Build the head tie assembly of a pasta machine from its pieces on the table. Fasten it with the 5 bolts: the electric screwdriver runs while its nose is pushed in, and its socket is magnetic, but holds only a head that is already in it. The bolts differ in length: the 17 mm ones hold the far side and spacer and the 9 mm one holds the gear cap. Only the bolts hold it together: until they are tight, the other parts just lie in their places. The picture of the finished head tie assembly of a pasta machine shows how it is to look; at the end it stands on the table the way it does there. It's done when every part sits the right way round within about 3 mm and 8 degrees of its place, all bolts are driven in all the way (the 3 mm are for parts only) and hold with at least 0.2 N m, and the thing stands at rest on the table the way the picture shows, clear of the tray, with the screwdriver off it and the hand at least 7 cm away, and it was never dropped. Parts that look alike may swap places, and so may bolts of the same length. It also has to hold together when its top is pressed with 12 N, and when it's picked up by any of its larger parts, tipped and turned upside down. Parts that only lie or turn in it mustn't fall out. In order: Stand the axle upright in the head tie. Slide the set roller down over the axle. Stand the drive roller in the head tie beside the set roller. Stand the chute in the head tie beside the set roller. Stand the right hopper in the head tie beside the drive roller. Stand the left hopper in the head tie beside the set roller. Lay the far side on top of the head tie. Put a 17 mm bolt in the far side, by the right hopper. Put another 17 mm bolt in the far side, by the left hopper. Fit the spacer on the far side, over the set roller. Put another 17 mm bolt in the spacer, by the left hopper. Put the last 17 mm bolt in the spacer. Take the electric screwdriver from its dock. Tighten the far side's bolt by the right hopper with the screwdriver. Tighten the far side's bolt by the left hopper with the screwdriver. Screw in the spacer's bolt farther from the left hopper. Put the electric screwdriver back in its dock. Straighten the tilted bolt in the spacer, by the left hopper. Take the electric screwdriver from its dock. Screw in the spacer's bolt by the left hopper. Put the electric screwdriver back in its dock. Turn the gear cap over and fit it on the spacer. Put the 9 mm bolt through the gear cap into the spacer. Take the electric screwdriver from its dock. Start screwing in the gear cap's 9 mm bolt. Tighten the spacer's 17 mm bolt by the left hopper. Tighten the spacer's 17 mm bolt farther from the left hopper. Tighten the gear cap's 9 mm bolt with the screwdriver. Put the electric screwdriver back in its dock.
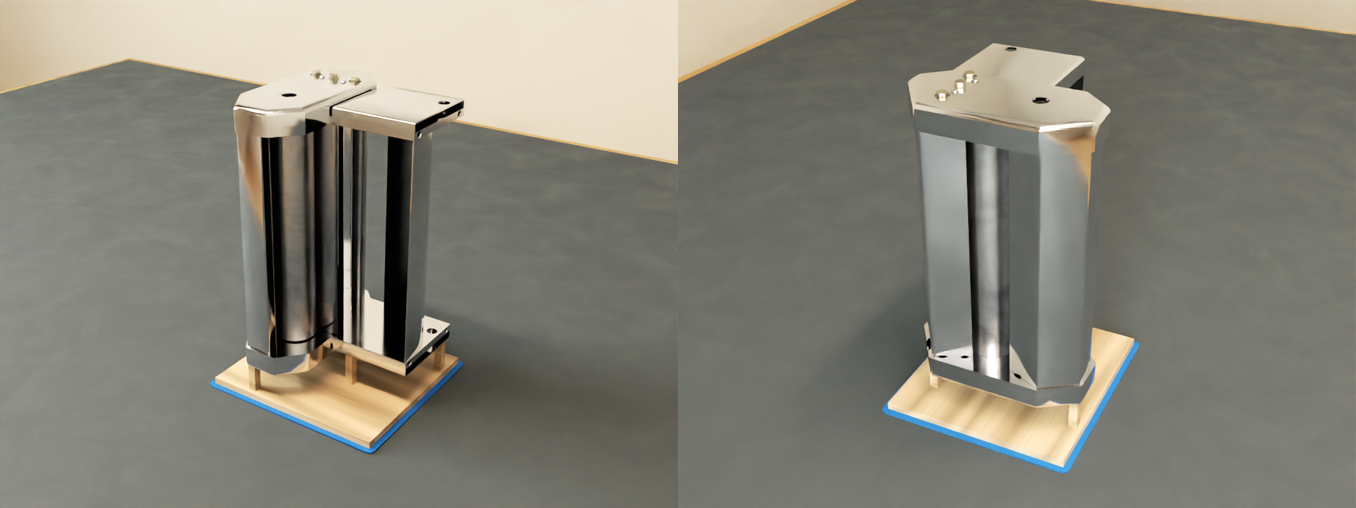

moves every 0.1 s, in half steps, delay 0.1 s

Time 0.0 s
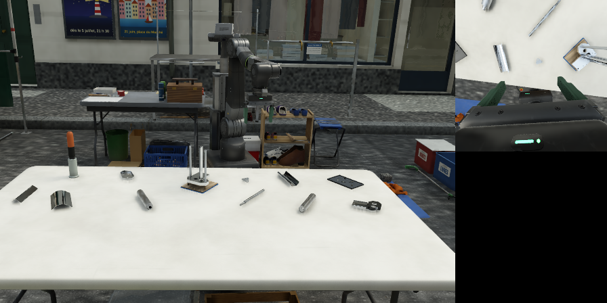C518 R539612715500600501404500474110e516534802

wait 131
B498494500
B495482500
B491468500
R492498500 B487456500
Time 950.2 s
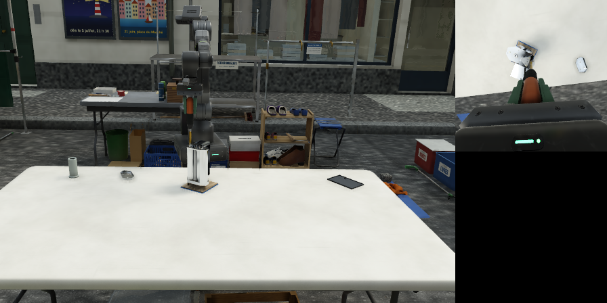C518 R462600702500600501400500502030e469514790

hold
hold
hold
hold
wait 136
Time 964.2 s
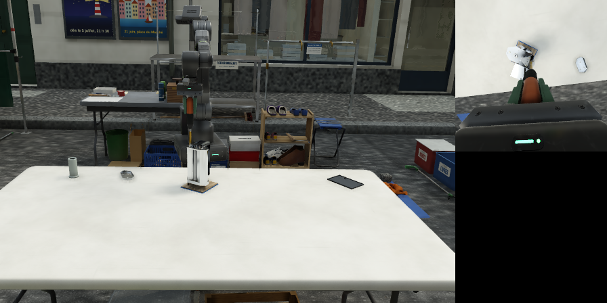C518 R462600702500600501400500502030e469514790

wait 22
R502498502
R502488502
R502476502
R504464496
R501464486
R502474474
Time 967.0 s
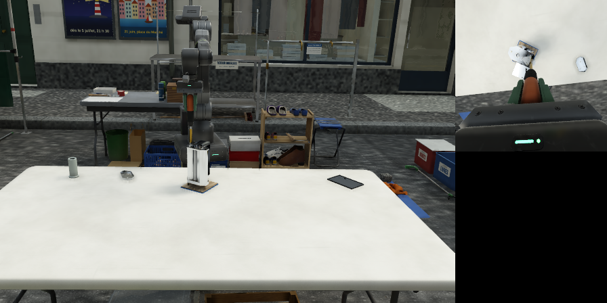C518 R462595701501600501400501502030e469514790

R502488468
R502500474
R501506486
R502504496
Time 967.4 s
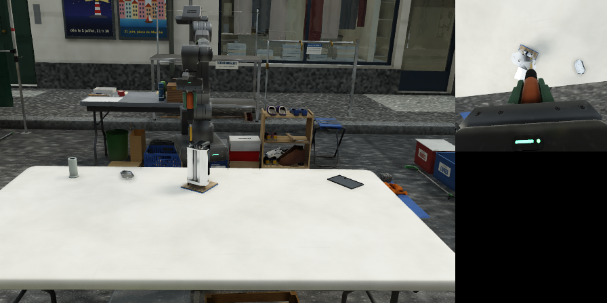C518 R463593696501600501400501502030e469515786

hold
hold
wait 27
R498498502
R496500502500500502500
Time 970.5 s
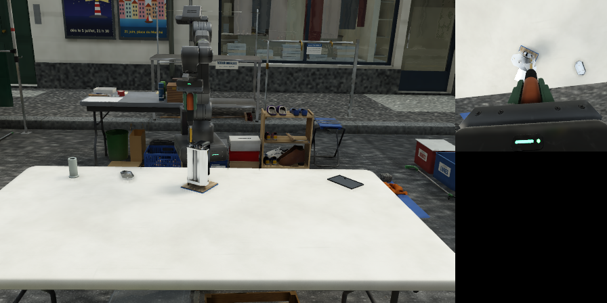C518 R463594695501600501400501502030e470515785

R496502502
R500502502
R500502502
R500502502
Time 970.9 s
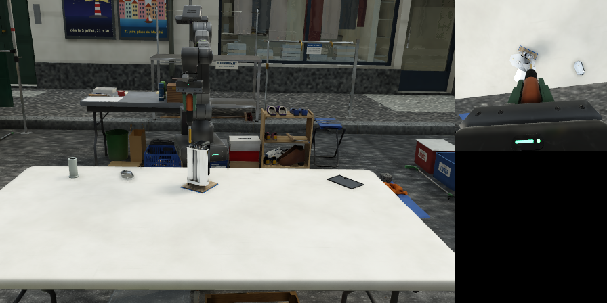C518 R462595695500600501400500502030e470515784

R500496502
hold
hold
hold
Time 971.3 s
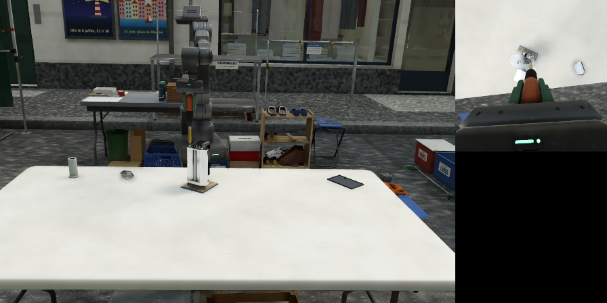C518 R462595695500600501400500502030e470515784

hold
hold
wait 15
R500498504
R500500504
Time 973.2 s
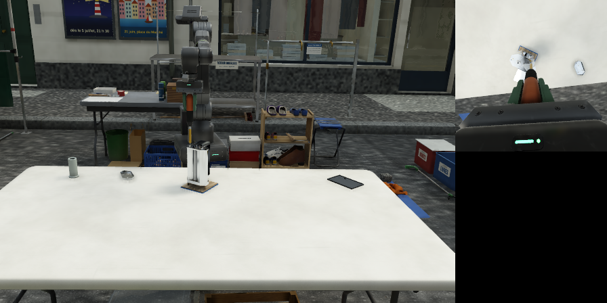C518 R462595695500600501400500502030e470515784

R502500502
R502500504
hold
R500500506
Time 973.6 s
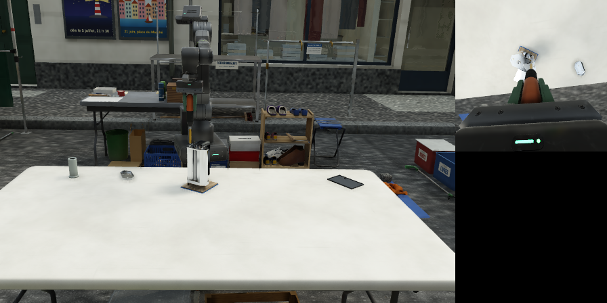C518 R462595695500600501400500502030e470515785

R498500506
R496500504
hold
R498500498
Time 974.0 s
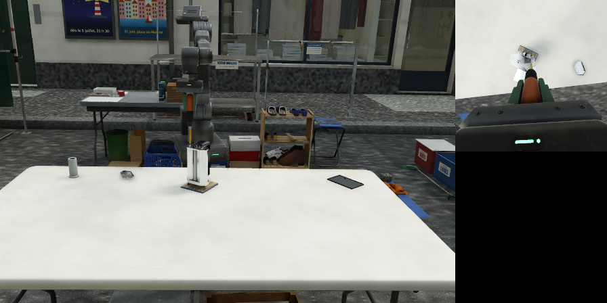C518 R462595695501600501400501502030e469515785

R500500498
R502500498
R504500502
R502498504
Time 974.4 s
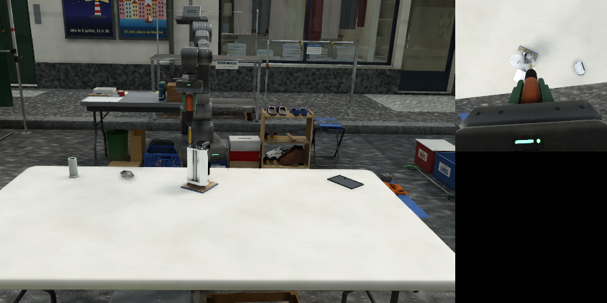C518 R462595695500600501400500502030e470515784

hold
hold
R500500504
hold
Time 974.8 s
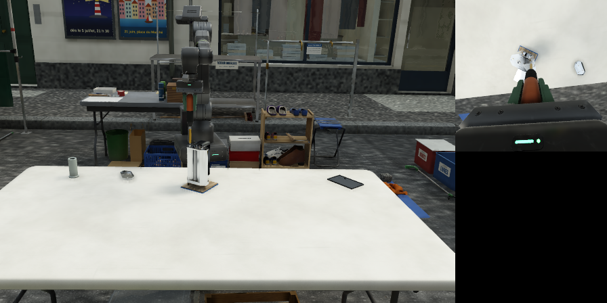C518 R462595695500600501400500502030e470515785

hold
R500500502
hold
hold
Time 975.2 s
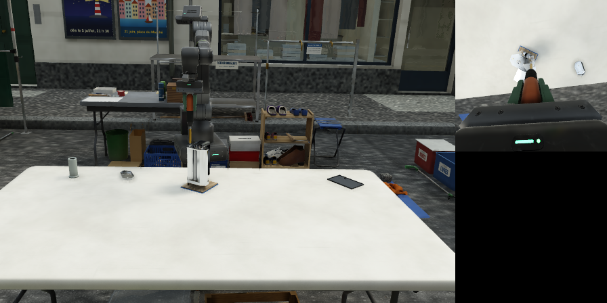C518 R462595695500600501400500502030e470515785

hold
hold
hold
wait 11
R500498500
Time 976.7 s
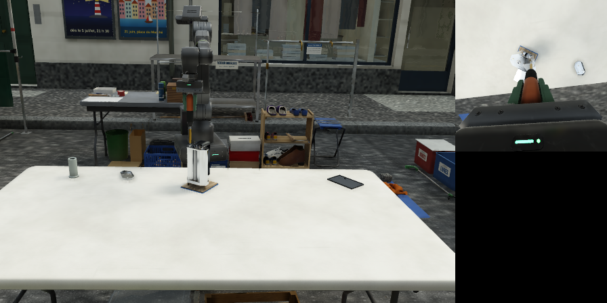C518 R462595695500600501400500502030e470515785

R500500498502500500500
R502500500
R502498504
R502498506
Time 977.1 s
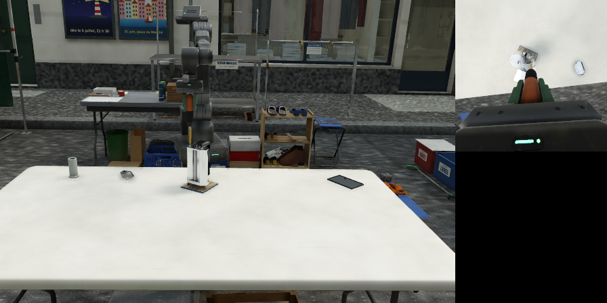C518 R462595695500600501400500502030e470515784

R500500506
R498500504
R496500504
R496498502
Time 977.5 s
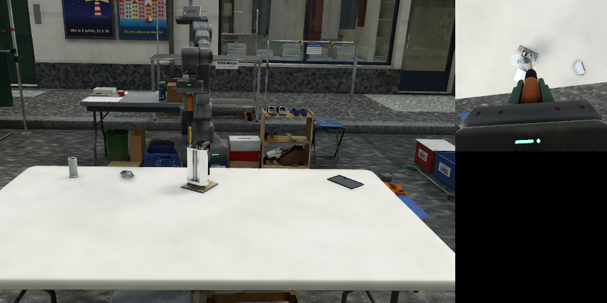C518 R462595695501600501400501502030e470515785

R496500500
R500500496
hold
R504498498
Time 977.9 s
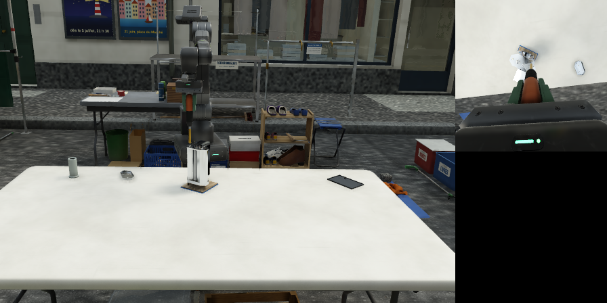C518 R462595695500600502400500502030e470515784

R506500500
R506498504
R502498506
R498498506
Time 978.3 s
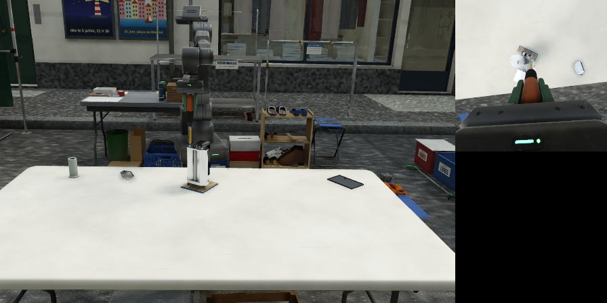C518 R463595695499600501400499502030e470515784

hold
hold
R500500502
hold
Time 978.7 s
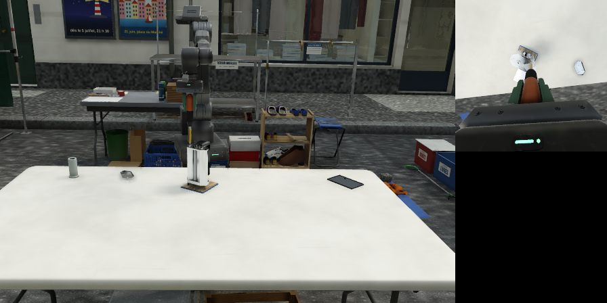C518 R462595695500600501400500502030e470515784

hold
hold
hold
hold
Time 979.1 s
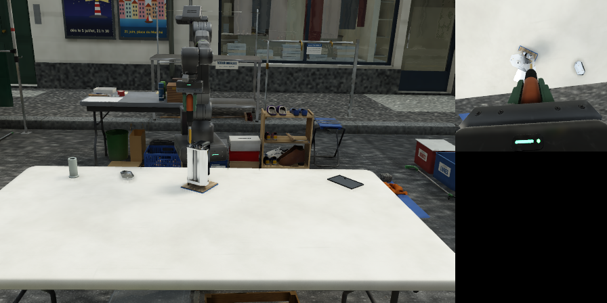C518 R462595695500600501400500502030e470515784

hold
hold
hold
hold
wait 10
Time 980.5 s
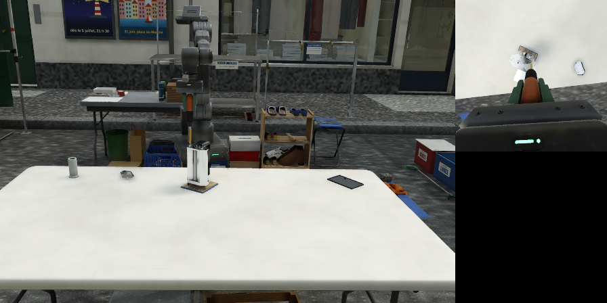C518 R462595695500600501400500502030e470515784

R502498504
R504498504
R502500506
R500500506
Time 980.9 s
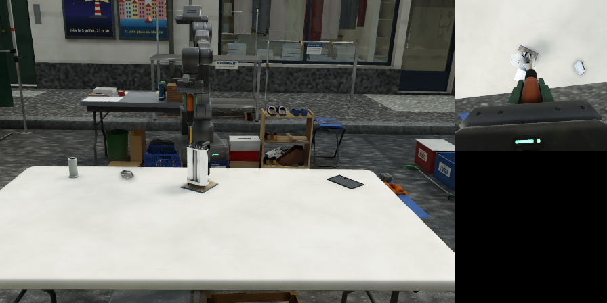C518 R463595695500600501400500502030e470515784

R498500506
R496500504
R494500502
R494498498
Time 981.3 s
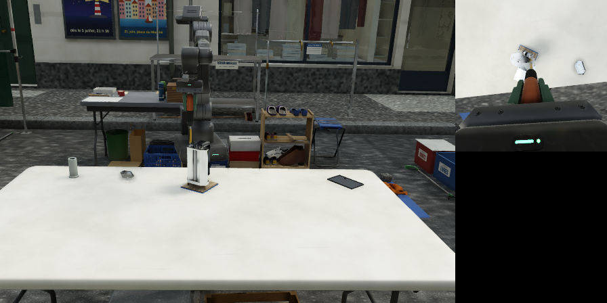C518 R462595696501600501400501502030e470515785

R498500496
R502498496
R504500498
R506498500
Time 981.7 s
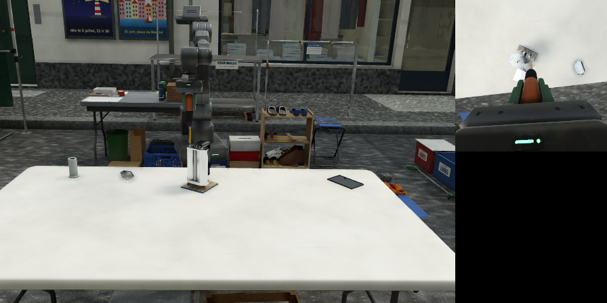C518 R462595695500600502400500502030e470515784

R506500502
R504498504
R503500508
R501500510
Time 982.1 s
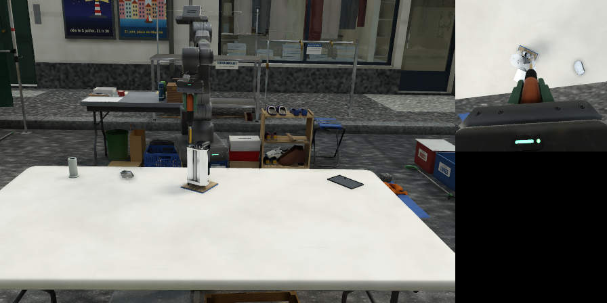C518 R463595695500600501400500502030e470515784

R497500508
R494498506
R498498502
R500498498
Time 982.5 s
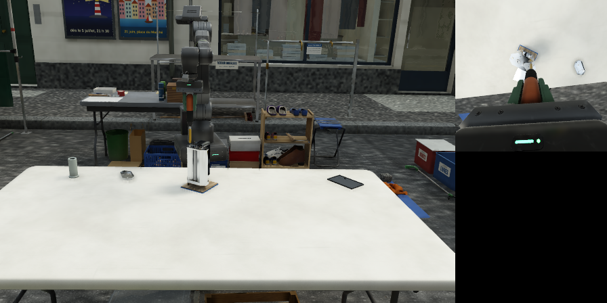C518 R462595696500600501400500502030e470515785

R502498498
hold
hold
hold
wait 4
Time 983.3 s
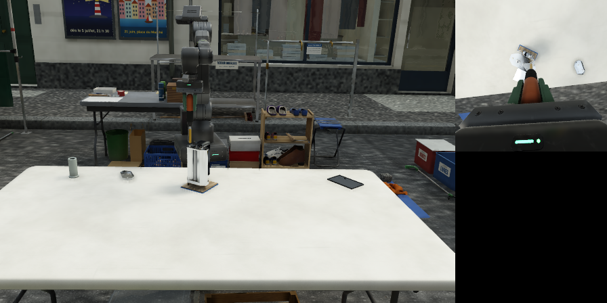C518 R462595695500600502400500502030e470515784

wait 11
R500500500
R502500496
R504500496
hold
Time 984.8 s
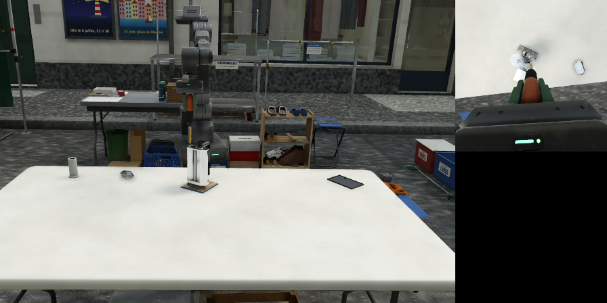C518 R462595695500600502400500502030e470515784

R504500504
R502500506
R500500506
R496500506
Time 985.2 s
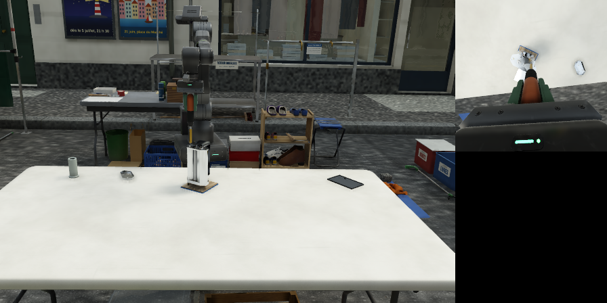C518 R463595695500600501400500502030e470515784

R494500504
R494498500500500500500
R496498496
R500498496
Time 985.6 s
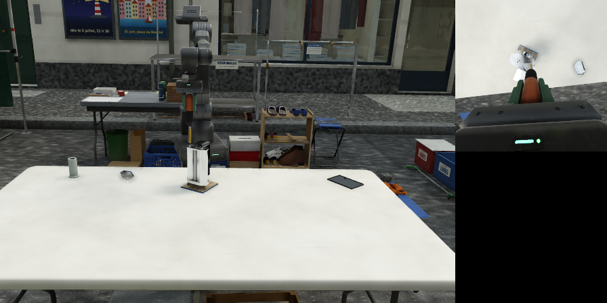C518 R462595695501600502400501502030e470515784

R502500496
R504500498
R506500500
R506500504
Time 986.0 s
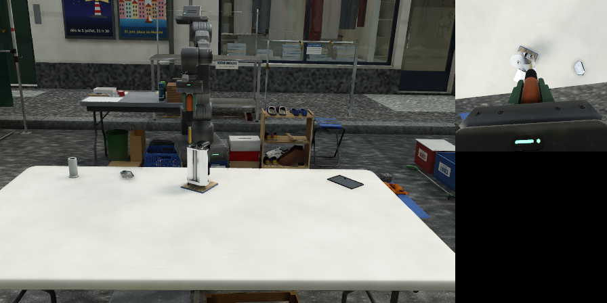C518 R462595694500600501400500502030e470515783

R504500506
R503498510
R501500508
R496500506
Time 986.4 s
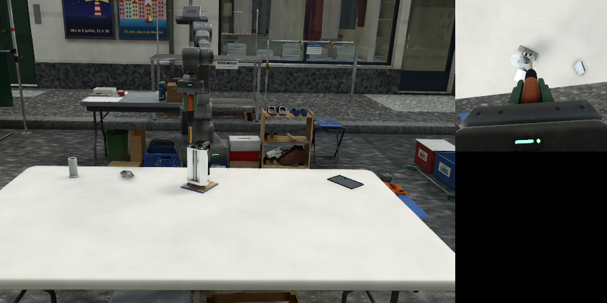C518 R463595695500600501400500502030e470515784

R492498505
R492498501
R496498496
R500500494
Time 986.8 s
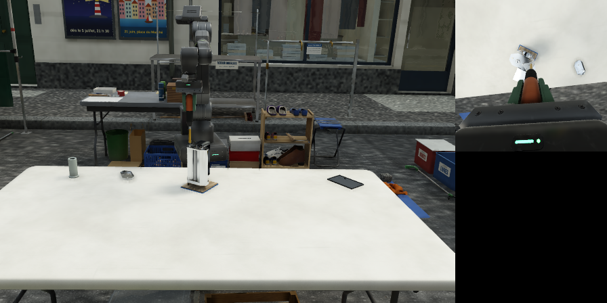C518 R462595695501600502400501502030e469515785

R502500494
R504500500
R504500504
hold
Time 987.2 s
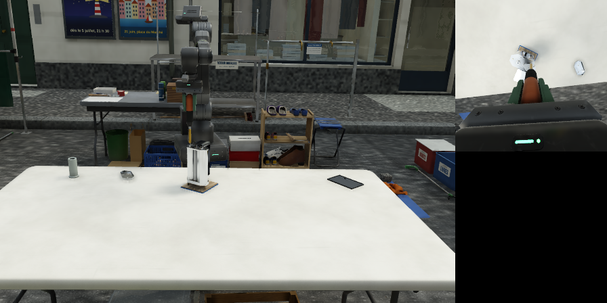C518 R462595695500600502400500502030e470515783

hold
hold
hold
hold
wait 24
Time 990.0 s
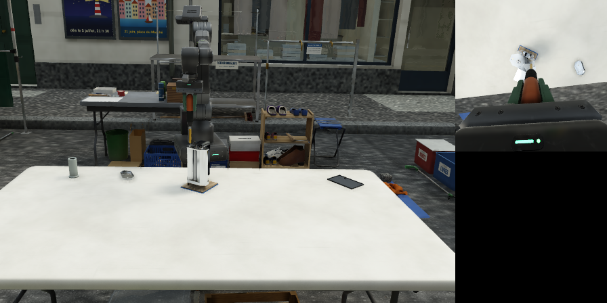C518 R462595695500600502400500502030e470515784

hold
hold
hold
hold
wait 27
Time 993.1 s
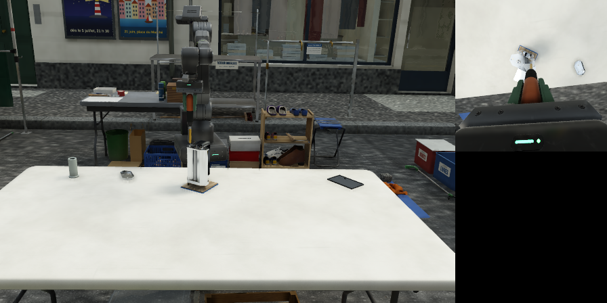C518 R462595695500600502400500502030e470515784

hold
hold
hold
hold
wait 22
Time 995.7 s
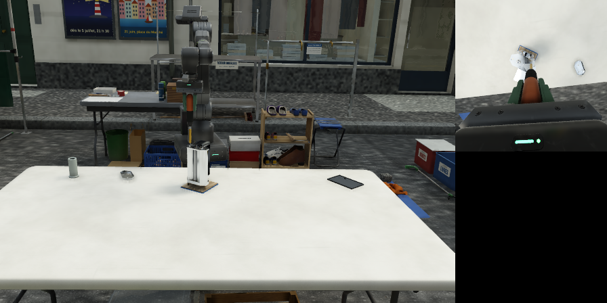C518 R462595695500600502400500502030e470515784

hold
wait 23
R500504502
R502514502
R502520502
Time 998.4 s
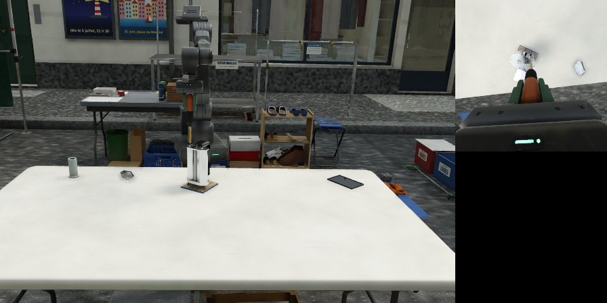C518 R462596695500600501400500502030e470515784

hold
hold
hold
hold
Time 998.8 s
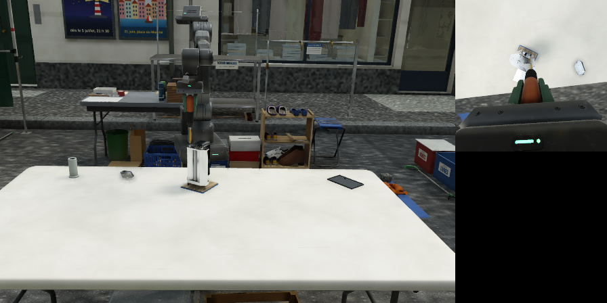C518 R462596695500600502400500502030e470515784

hold
hold
hold
hold
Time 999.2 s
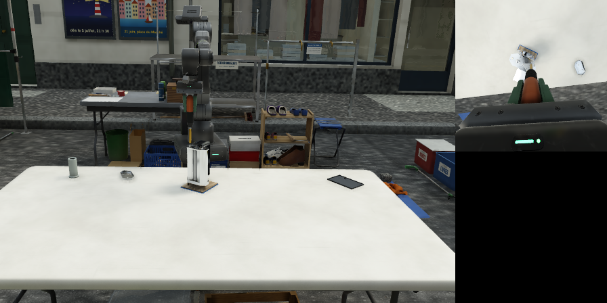C518 R462596695500600502400500502030e470515784

hold
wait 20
R500510498
R500506498
R502504498
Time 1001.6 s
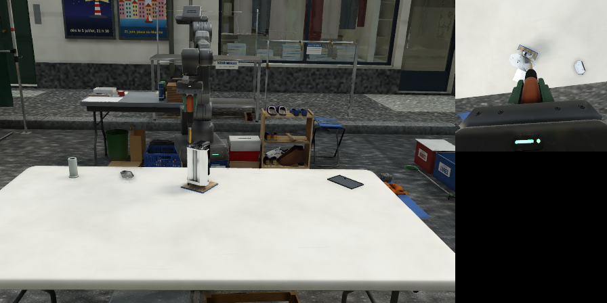C518 R462596695500600502400500502030e470515783

hold
hold
hold
hold
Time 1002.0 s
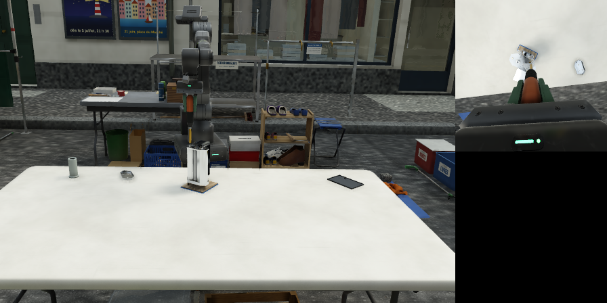C518 R462596695500600502400500502030e470515783

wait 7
R500502500
hold
R500500500
hold
hold
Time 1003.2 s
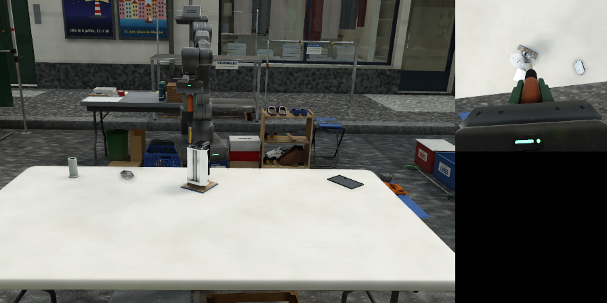C518 R462596695500600502400500502030e470515784

R502502498
hold
hold
R500502500
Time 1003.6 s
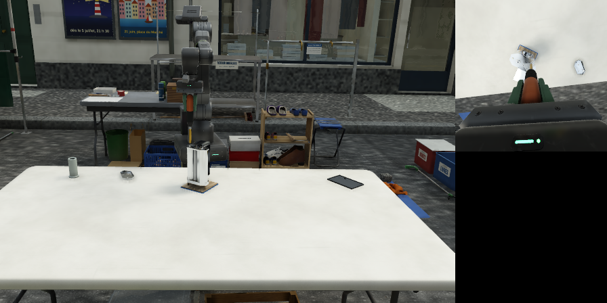C518 R462595695500600502400500502030e470515784

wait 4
R502500500
hold
R500500500
R500500500
